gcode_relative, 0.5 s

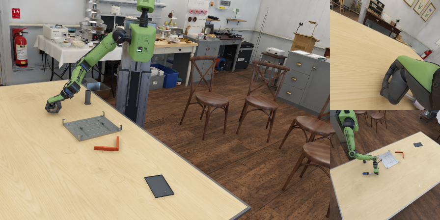R 396 -583 769, 8 -12 -99, -3 -99 12, 0, tips 18 39 106, 19 51 108, 7 44 64, -10 42 57. Base. Camera 2199 -368 1657, -88 26 -40, 22 97 15

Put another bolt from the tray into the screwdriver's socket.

G91 G1 X-0.6 Y-11.2 Z-0.9 A-0.6 B-0.6 C-0.1 S0.0
